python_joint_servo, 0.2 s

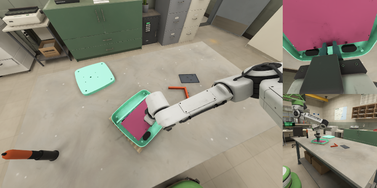R joints 52 75 -128 133 53 -75 62, 657 53 806, -1 0 -100, 49 -87 -1, 20. Torso joints 453. Base. Head -20 56. Camera 509 171 1362, 52 -19 -83, -34 -94 0
arm.servo_j([0.915, 1.308, -2.227, 2.321, 0.917, -1.313, 1.074])
arm.gripper.move(0.020)
torso.move(0.453)
base.move(0.000, 0.000, 0.000)
head.move(-0.347, 0.979)

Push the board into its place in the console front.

arm.servo_j([0.915, 1.302, -2.233, 2.313, 0.911, -1.310, 1.071])
